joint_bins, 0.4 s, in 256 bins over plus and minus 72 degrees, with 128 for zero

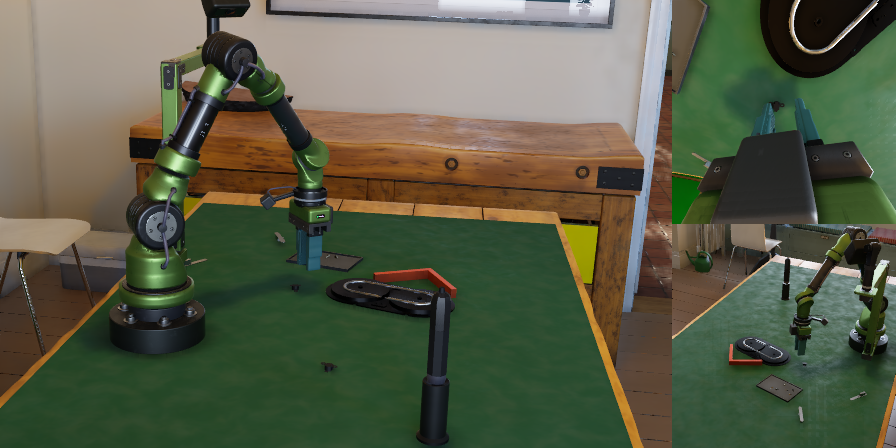R joints -31 22 22 118 -25 49 13, 231 276 824, 0 0 -100, 58 -82 0, 31. Camera 495 -1532 1449, -11 95 -29, 99 12 3

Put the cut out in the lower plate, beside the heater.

117 131 121 134 130 117 166 65
